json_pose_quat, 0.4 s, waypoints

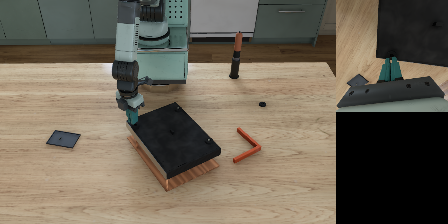R 434 -87 138, -4 4 -100, 64 77 0, 6. Camera 1460 63 1033, -77 -1 -64, -1 100 -1
{"arm": {"position": [0.434, -0.087, 0.138], "rotation": [0.025, -0.342, -0.939, -0.010], "gripper": 0.006}}

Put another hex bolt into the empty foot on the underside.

{"arm": {"position": [0.436, -0.087, 0.122], "rotation": [0.094, -0.340, -0.935, -0.034], "gripper": 0.000}}
